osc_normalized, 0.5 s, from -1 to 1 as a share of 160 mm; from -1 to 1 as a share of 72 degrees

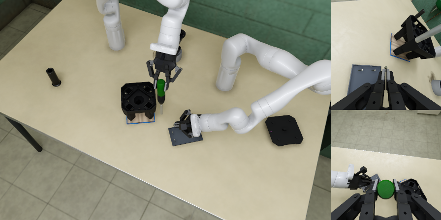R 444 147 1125, 52 8 -85, 14 -99 0, 31. L 436 231 860, 1 -74 -67, -68 -50 54, 2. Camera 1017 433 1987, -47 -22 -85, -43 90 1

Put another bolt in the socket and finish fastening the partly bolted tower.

[0.000, 0.000, 0.000, 0.000, 0.000, 0.000, 1.00, 0.035, -0.120, 0.067, -0.234, -0.334, -0.210, 1.00]
